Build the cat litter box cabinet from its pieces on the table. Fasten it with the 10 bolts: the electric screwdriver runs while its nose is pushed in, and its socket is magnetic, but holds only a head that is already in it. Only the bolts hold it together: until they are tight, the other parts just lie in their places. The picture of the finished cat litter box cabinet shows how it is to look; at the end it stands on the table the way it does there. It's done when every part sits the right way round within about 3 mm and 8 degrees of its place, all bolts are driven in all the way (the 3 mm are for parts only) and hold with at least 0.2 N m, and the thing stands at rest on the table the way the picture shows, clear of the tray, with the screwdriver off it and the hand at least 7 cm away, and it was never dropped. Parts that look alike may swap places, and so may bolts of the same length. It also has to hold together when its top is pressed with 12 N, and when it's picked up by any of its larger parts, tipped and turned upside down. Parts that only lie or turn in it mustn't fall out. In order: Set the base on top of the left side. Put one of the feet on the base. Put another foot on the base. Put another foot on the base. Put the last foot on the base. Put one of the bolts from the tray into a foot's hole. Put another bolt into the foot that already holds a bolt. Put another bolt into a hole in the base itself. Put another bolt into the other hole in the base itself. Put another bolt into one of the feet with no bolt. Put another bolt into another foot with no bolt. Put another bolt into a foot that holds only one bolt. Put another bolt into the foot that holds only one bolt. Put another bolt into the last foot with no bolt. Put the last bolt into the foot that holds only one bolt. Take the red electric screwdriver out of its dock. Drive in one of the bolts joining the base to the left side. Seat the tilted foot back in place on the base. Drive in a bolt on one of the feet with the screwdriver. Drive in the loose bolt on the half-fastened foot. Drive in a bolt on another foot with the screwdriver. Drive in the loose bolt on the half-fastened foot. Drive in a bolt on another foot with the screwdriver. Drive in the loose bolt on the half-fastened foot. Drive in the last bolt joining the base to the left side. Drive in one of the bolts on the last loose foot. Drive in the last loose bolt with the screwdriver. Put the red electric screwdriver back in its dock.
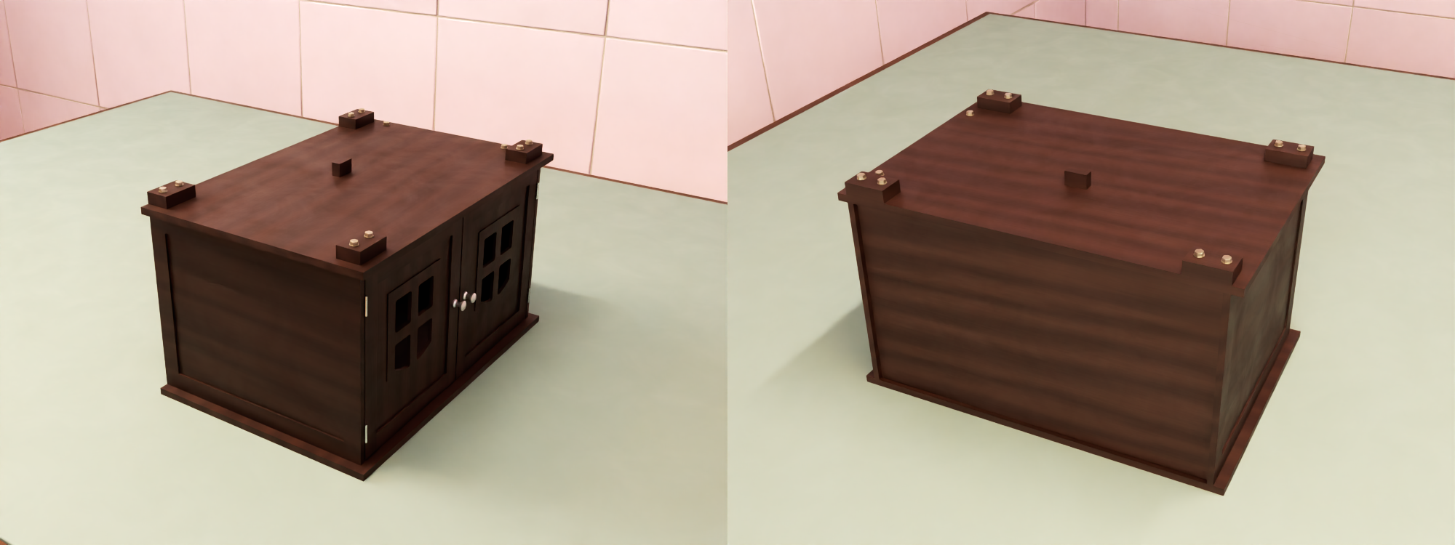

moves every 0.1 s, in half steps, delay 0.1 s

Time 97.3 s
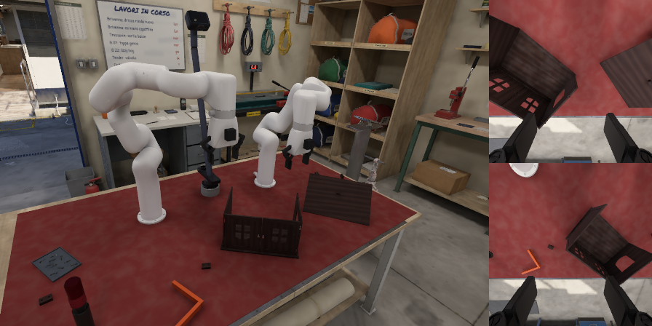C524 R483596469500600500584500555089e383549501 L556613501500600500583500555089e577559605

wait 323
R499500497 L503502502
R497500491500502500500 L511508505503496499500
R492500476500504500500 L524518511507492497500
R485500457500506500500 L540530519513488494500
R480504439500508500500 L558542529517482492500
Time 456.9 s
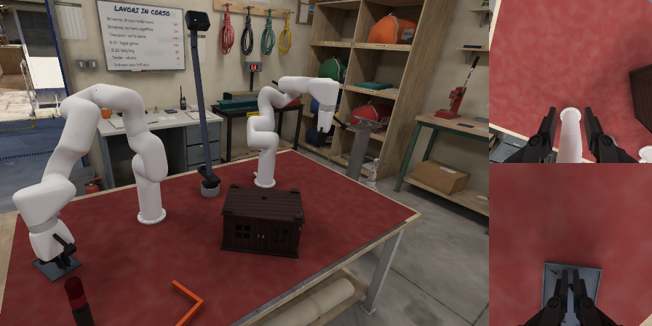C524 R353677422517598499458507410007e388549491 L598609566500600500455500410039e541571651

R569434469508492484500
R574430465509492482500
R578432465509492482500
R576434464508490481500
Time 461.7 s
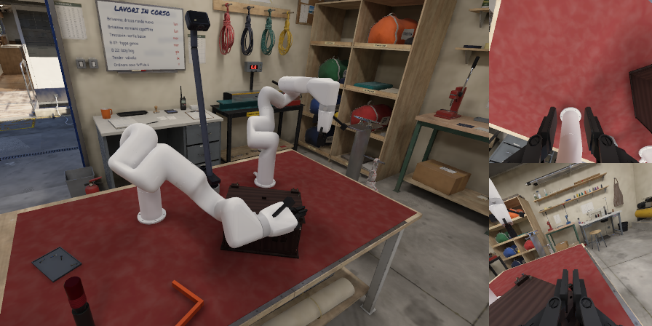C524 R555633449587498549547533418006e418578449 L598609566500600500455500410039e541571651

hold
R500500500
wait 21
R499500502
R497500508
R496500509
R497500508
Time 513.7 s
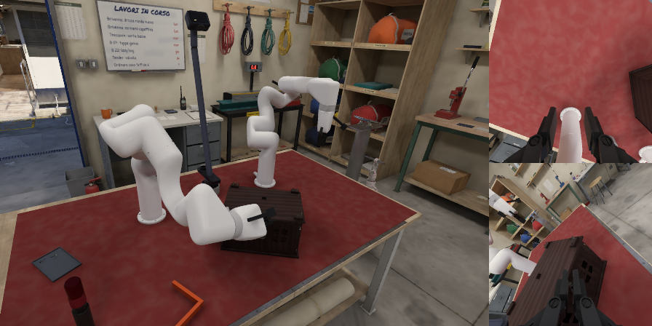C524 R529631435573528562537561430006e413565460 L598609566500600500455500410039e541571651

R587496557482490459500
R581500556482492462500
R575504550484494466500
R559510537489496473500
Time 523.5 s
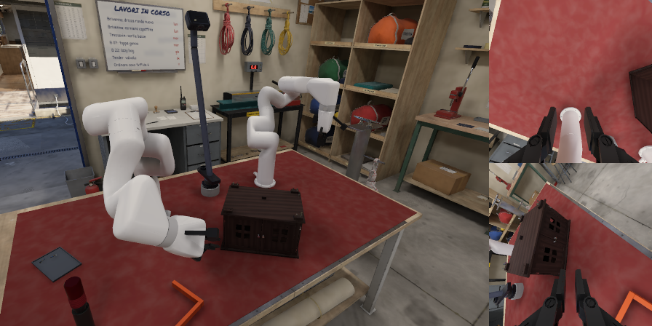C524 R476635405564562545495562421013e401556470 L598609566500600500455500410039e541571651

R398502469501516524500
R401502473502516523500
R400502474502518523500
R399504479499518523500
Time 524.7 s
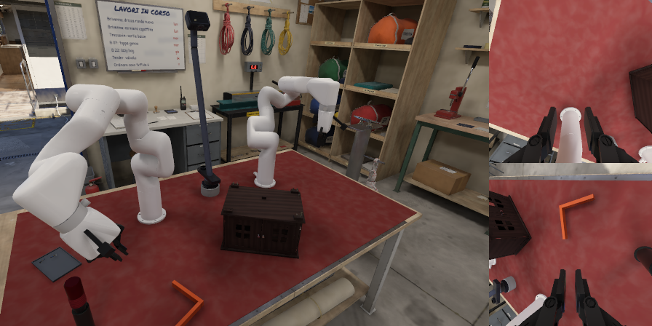C524 R412637395543588521439546436013e395550484 L598609566500600500455500410039e541571651

R398506516496522521500
R405512521495522518500
R407518525494522516500
R406526526493524517500
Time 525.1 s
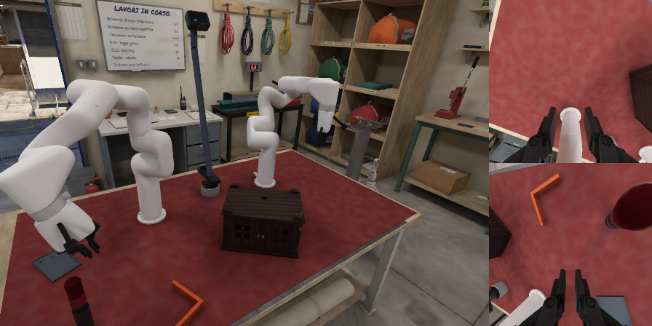C524 R391638399534593512424535446013e395549491 L598609566500600500455500410039e541571651

R407532527493524517500
R406538534493524517500
R407542539492524516500
R411548540492524516500
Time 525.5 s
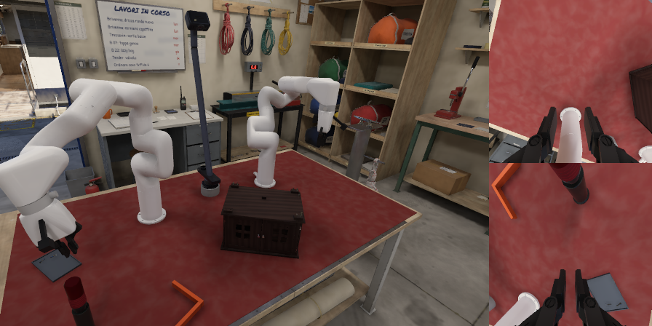C524 R374644404526597504413525457013e395548495 L598609566500600500455500410039e541571651

R413552541492526516500
R420552538490524515500
R420550538490524515500
R420552541488524514500
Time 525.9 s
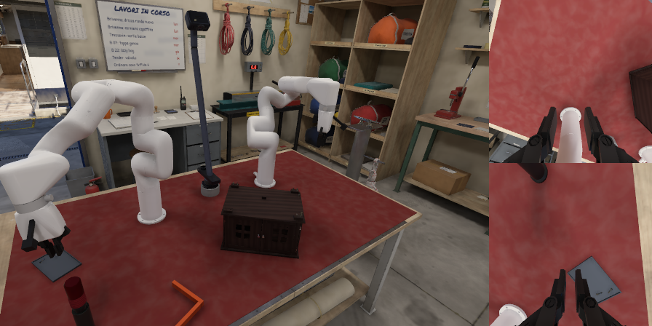C524 R354656413514599493404512474013e394547499 L598609566500600500455500410039e541571651

R423554540488524514500
R424556543488526511500
R422556542488524511500
R427554538488522511500
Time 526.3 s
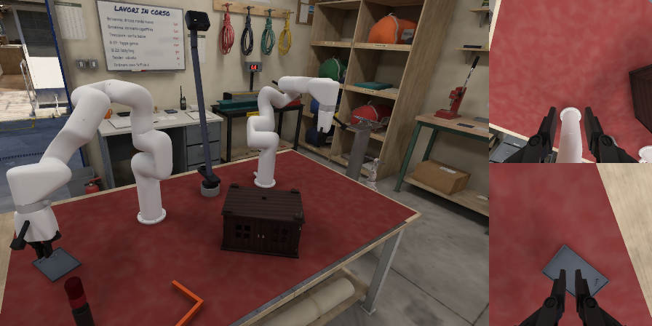C524 R337667422504599484400503491013e391548496 L598609566500600500455500410039e541571651

R435554533489520509500
R450550529490518508500
R465540520493512507500
R482528509497506505500
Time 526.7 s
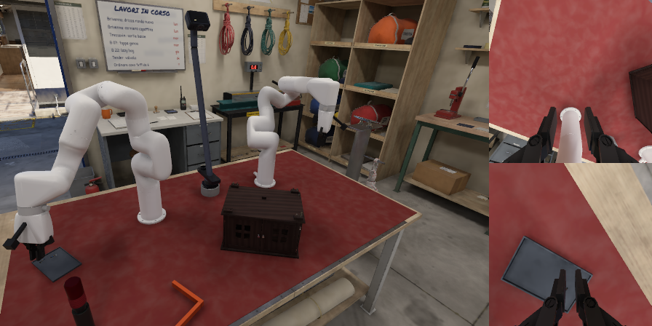C524 R325677429496597477400497504013e386550490 L598609566500600500455500410039e541571651

R491518503
R498506499
hold
hold
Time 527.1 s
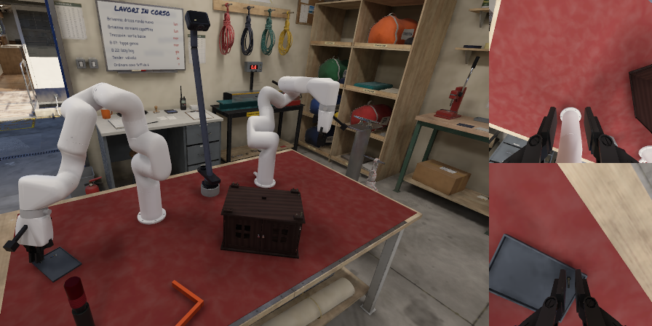C524 R323680429494597476400495506013e385551488 L598609566500600500455500410039e541571651

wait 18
R500500500500500500497
R501502498500500500507
R501506498
R501508498
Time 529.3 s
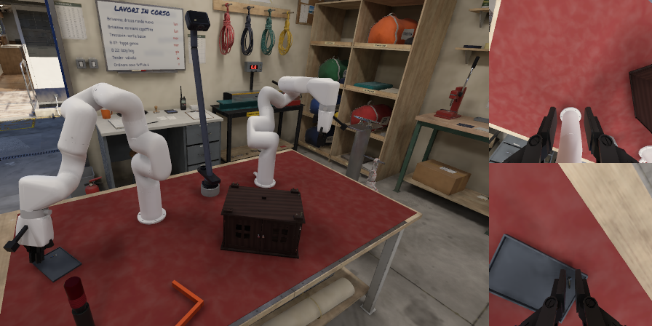C524 R324680429494597476400495506010e384551487 L598609566500600500455500410039e541571651

R500510500
R501510498
R501512498e488504497
R500510500
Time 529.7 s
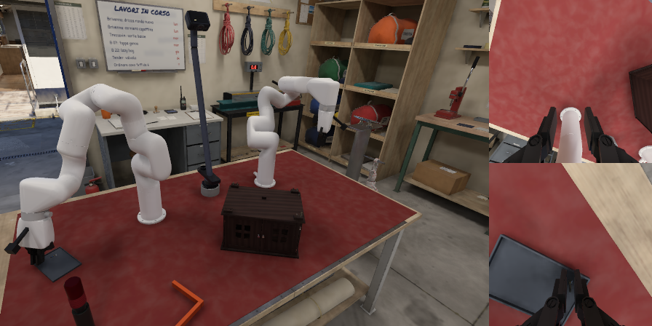C524 R324682429494597476400495506010e383552486 L598609566500600500455500410039e541571651

R501510503500498500500
R504506501500490500500
R504502501500486500500
hold
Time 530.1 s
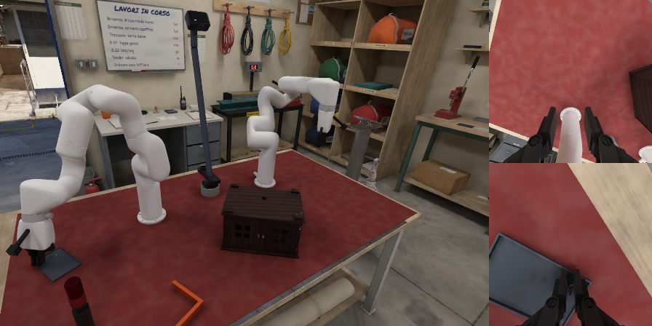C524 R324683429495597476400495500010e382552486 L598609566500600500455500410039e541571651

hold
hold
hold
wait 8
R500502500500500500490
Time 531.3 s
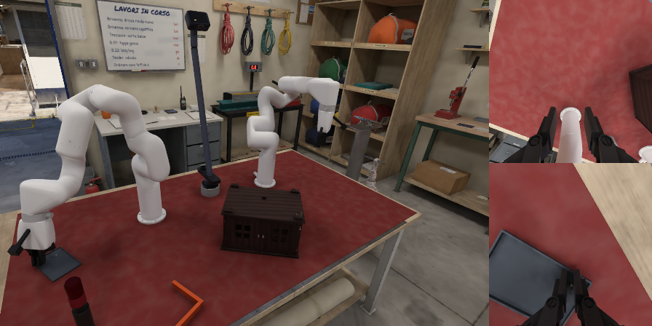C524 R324683429495597475400495499010e382552486 L598609566500600500455500410039e541571651

hold
hold
hold
R498502499500500500500
hold
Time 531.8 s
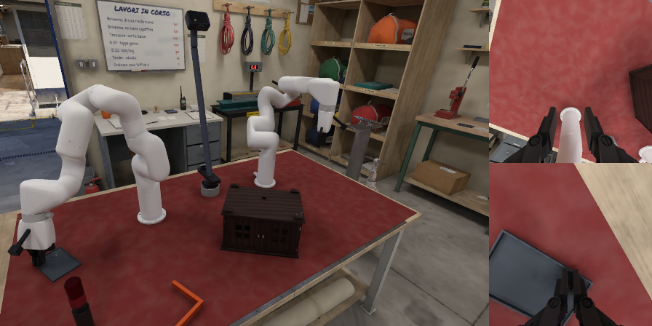C524 R324683429496597476400495499006e382552486 L598609566500600500455500410039e541571651

hold
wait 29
R500498500
R500494500500498500500
R505484496501496498500
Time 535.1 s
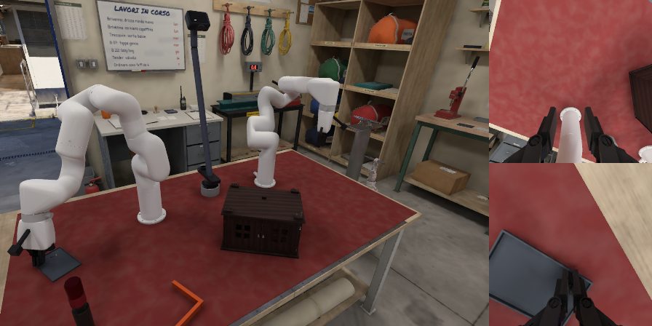C524 R325683429496597476400495499006e382552486 L598609566500600500455500410039e541571651

R516476491502494497500
R534472484504488493500
R557474480509480489500
R575474473512472486500
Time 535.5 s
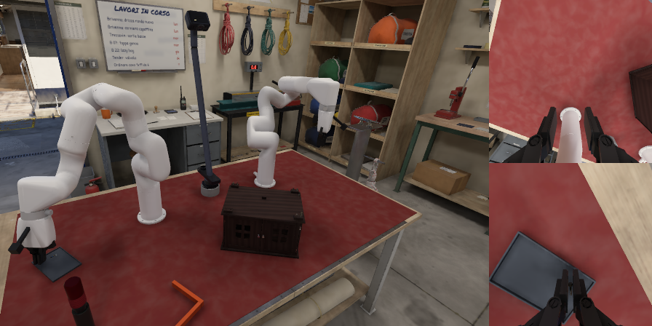C524 R330679427500598478400499492006e386550490 L598609566500600500455500410039e541571651

R590472469512468482500
R595472469512466479500
R599470467511464476500
R598472471511464476500
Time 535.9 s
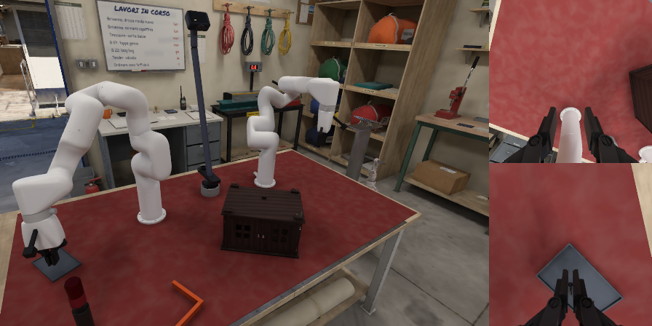C524 R348673421516598488405512470006e390549492 L598609566500600500455500410039e541571651

R600472473510462473500
R602472476508464474500
R604472480504464472500
R606472489504464472500
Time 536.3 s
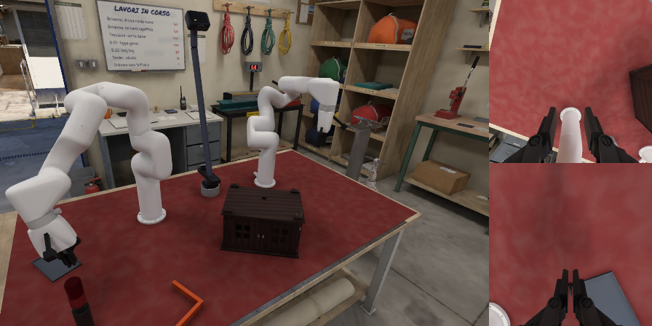C524 R369668416534594501420530449006e391549491 L598609566500600500455500410039e541571651

R600472494503468471500
R606472496502466468500
R602472498501468469500
R602472502499468468500
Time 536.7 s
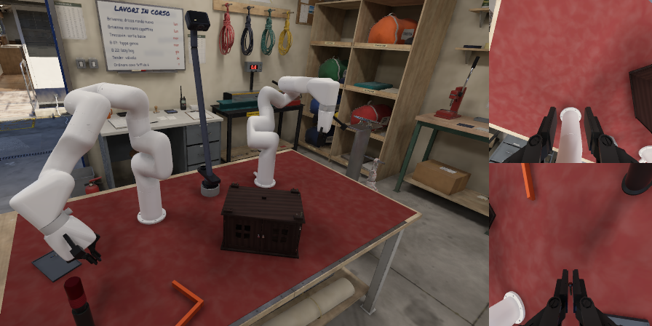C524 R390662415551585513442545432006e392549488 L598609566500600500455500410039e541571651

R601472507499470468500
R600472511499472466500
R600472511497472465500
R597472516495474463500
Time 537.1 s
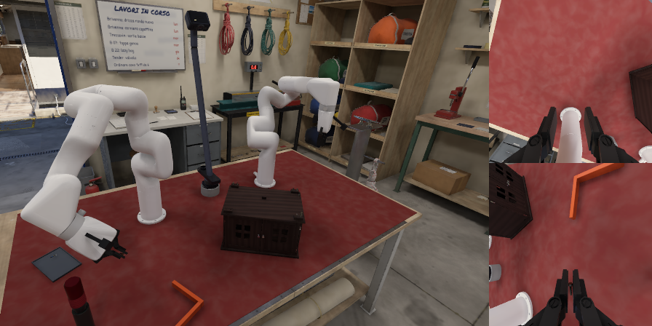C524 R411656416564573524469554422006e393550485 L598609566500600500455500410039e541571651

R600472523495474463500
R597470528494476462500
R593470533494478462500
R590472538494480462500
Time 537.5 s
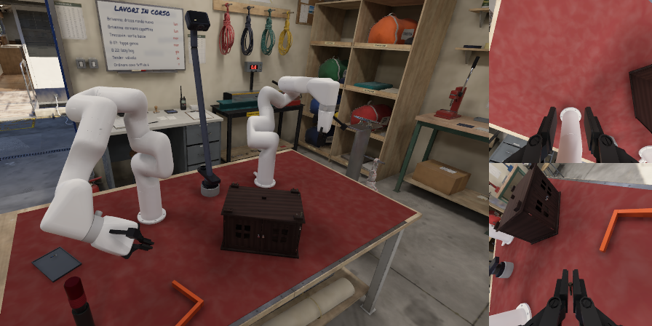C524 R431650421575556535498555417006e394551483 L598609566500600500455500410039e541571651

R593474540492480461500
R591474544492482461500
R591474548492484461500
R588472549490486460500
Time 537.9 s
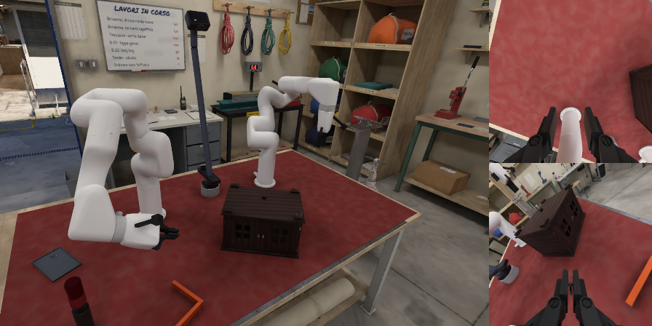C524 R450644430582537544524548415006e396551482 L598609566500600500455500410039e541571651

R587470553489486459500
R582468557489488459500
R582470561492490458500
R581470566492492458500
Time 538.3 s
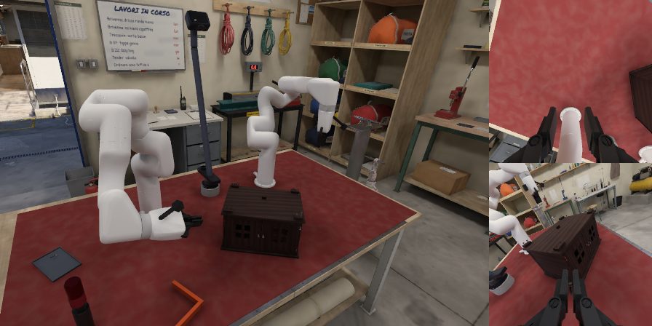C524 R466639440585519549542533415006e398551481 L598609566500600500455500410039e541571651

R577472565492494458500
R568478560491496463500e507506483
R556488549493496467500
R541496536495498475500
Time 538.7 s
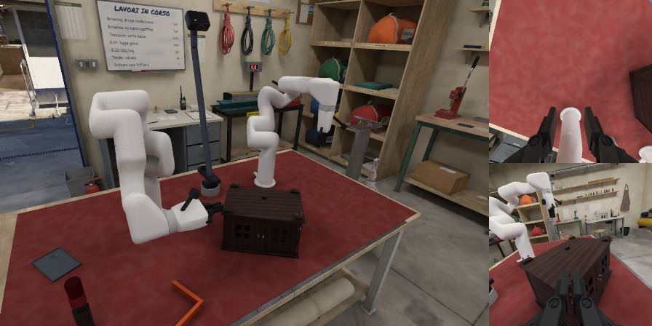C524 R483633454584496554554512417006e401553477 L598609566500600500455500410039e541571651

R526504522497500486500
R514508512499500494500
R505508503499500497500
hold
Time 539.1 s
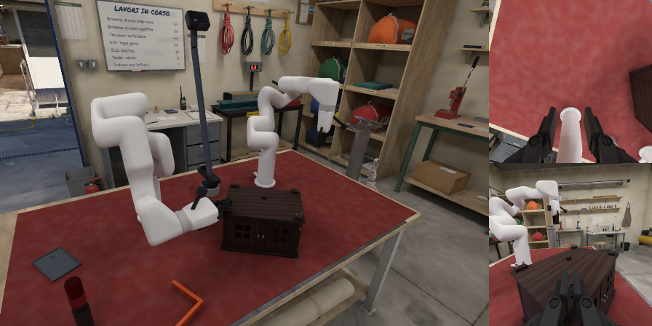C524 R488634458583489555556505417006e401554474 L598609566500600500455500410039e541571651

hold
hold
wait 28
R503502499
hold
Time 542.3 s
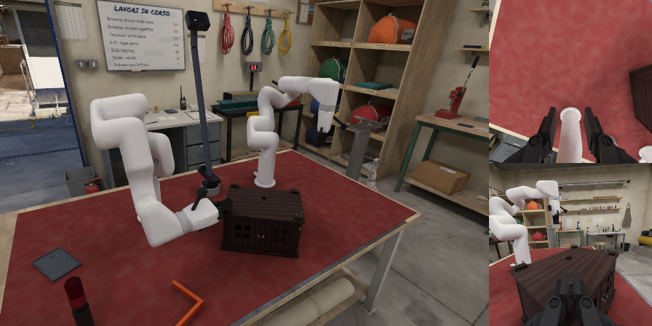C524 R488634458583489555556505417006e401554473 L598609566500600500455500410039e541571651

R503502499
R502502501
R502504501
R500506500
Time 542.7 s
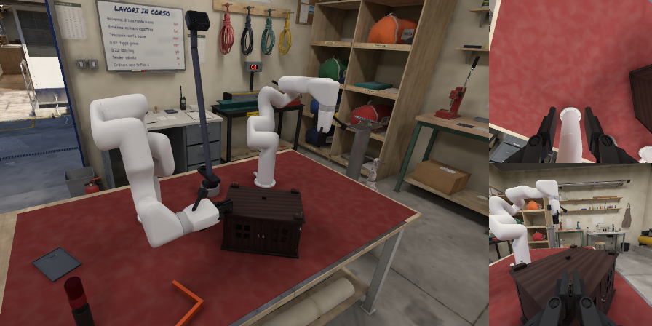C524 R489635458583489555556505417006e401555473 L598609566500600500455500410039e541571651

R500506500
R501506498
hold
R500500500
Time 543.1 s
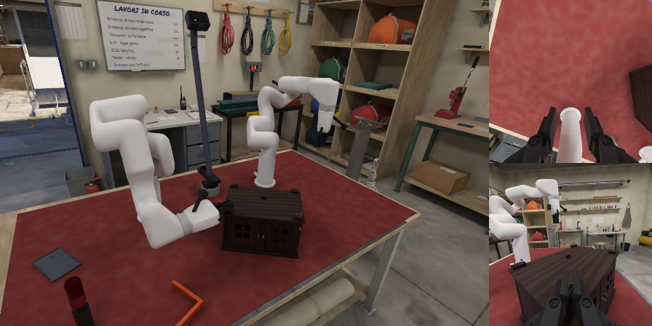C524 R489636458583489555556505417006e401555472 L598609566500600500455500410039e541571651

hold
hold
hold
hold
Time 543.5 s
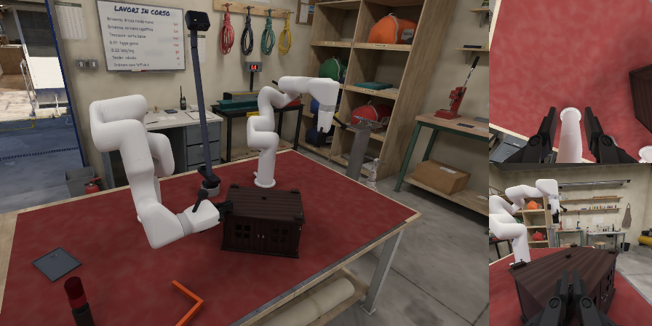C524 R489636458583489555556505417006e401555472 L598609566500600500455500410039e541571651

hold
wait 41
R500502500
R500504500
R500506500
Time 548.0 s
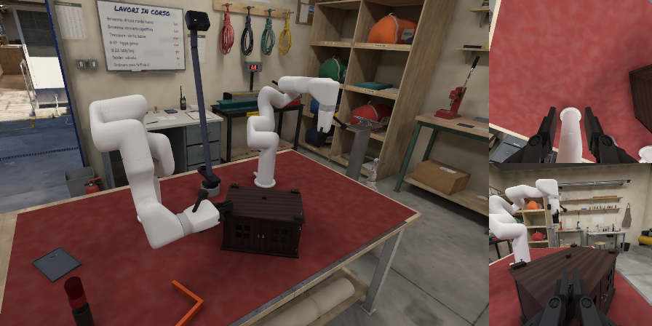C524 R489636458583489555556505417006e401555471 L598609566500600500455500410039e541571651

R500506500500500500514
R500504500500500500507
hold
hold
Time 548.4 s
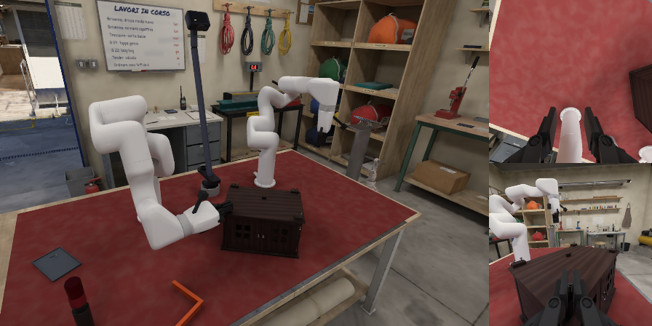C524 R489637458583489555556505417010e401556471 L598609566500600500455500410039e541571651

hold
hold
hold
R500498500
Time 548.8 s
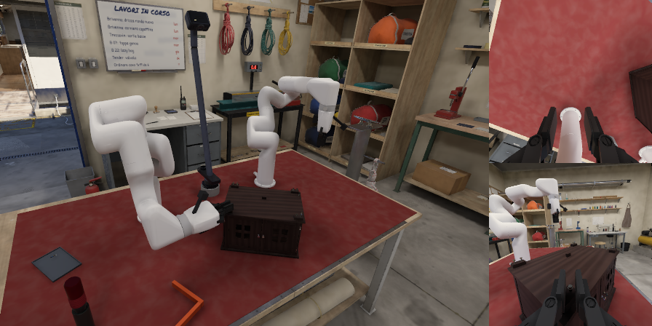C524 R489637458583489555556505417013e401556471 L598609566500600500455500410039e541571651

R498496499
R495492497499500502500
R488490492
R475492483495500504500
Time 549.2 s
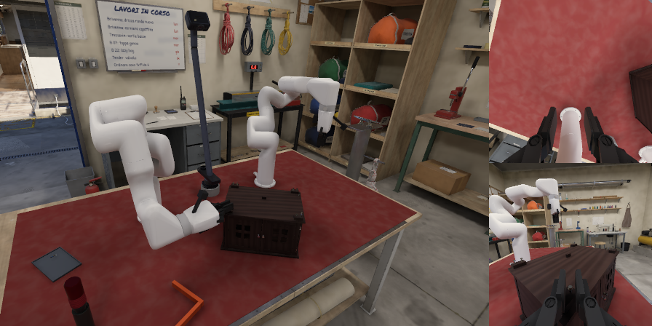C524 R488636458583489555556505417013e401555473 L598609566500600500455500410039e541571651

R463500473492500509500
R447510460486500514500
R437518454483498518500
R451516462487498513500e479498503
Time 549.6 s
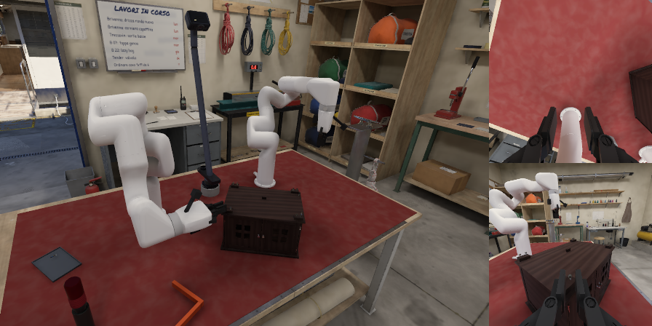C524 R479637451584499555555503416013e399553476 L598609566500600500455500410039e541571651

Re467502495
R497502501e459506490
R500500500e451508491
Re443512489
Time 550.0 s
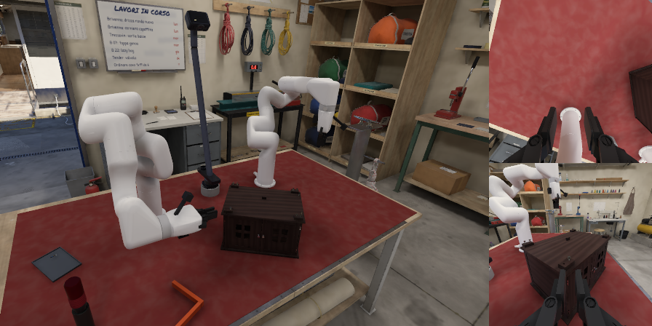C524 R475638448583505556556502417013e391554475 L598609566500600500455500410039e541571651

Re434518487
Re425524486
Re412536485
Re405548485
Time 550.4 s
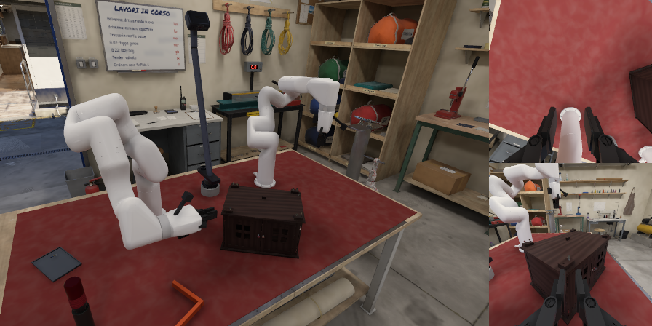C524 R475639448583505556556502417013e380557472 L598609566500600500455500410039e541571651

Re400560484
Re397574485
Re403584486
Re410594491
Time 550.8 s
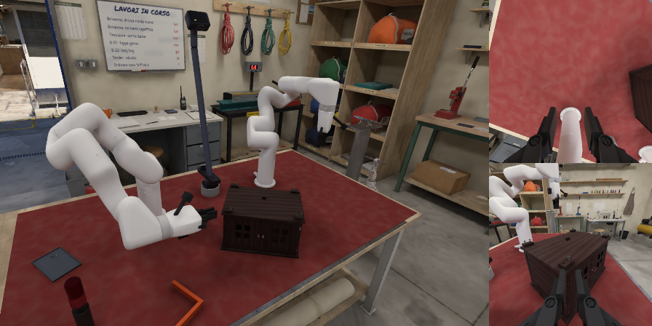C524 R475638448583505556556502417013e360570469 L598609566500600500455500410039e541571651

Re422600494
Re432604498
R480504487494500506500e455566511
R448516463486498514500
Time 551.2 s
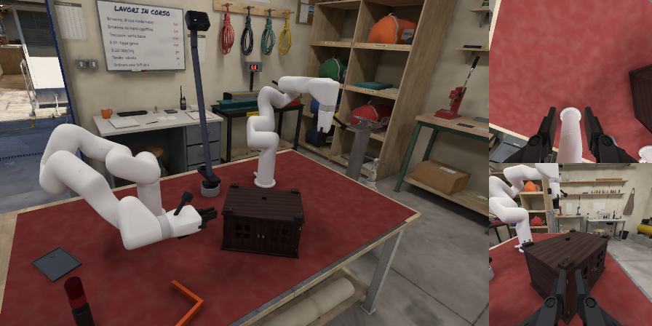C524 R475638448583505556556502417013e341593468 L598609566500600500455500410039e541571651

R427522444481498518500
R420528447481498521500
R418528453481496521500
R413526454478496522500
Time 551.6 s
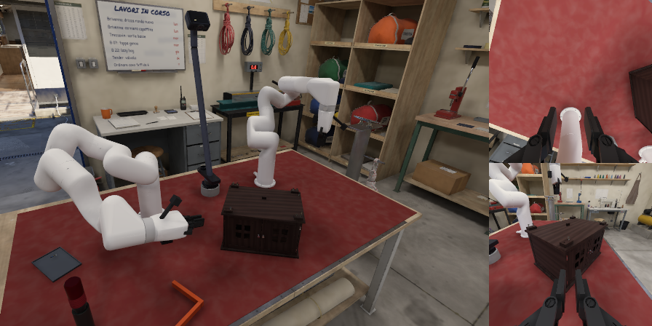C524 R460643438581523554556498417013e341586475 L598609566500600500455500410039e541571651

R413524461480496520500
R410524462478496522500
R413526469481494521500
R411526472481494521500
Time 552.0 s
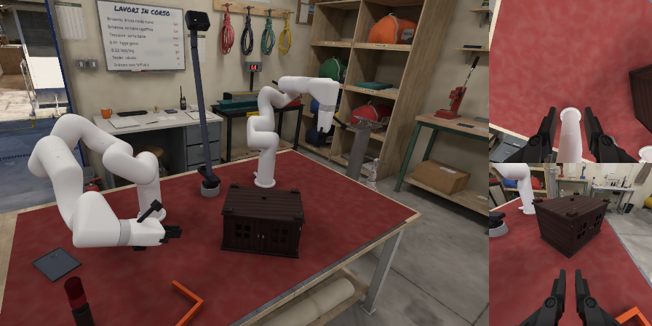C524 R442648430575542551558494419013e342580481 L598609566500600500455500410039e541571651

R407526477481494521500
R405522480481494521500
R403524484480494523500
R405528488483496522500
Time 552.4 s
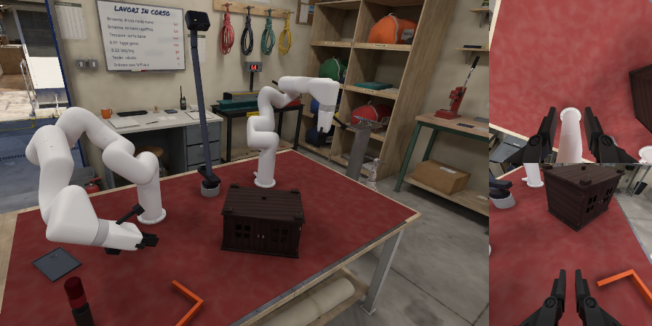C524 R425653426567557547562492422013e343576486 L598609566500600500455500410039e541571651

R408528487481494521500
R404526489480494523500
R405524495482494524500
R403524501483494522500
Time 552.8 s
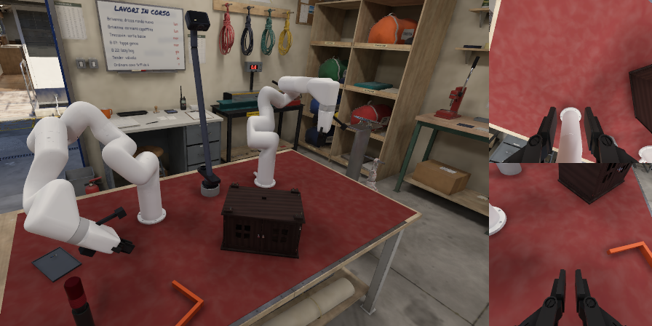C524 R403659423554575539566492425013e346570495 L598609566500600500455500410039e541571651

R405526506483494522500
R406524508481494521500
R409524511480494523500
R406526519482494524500
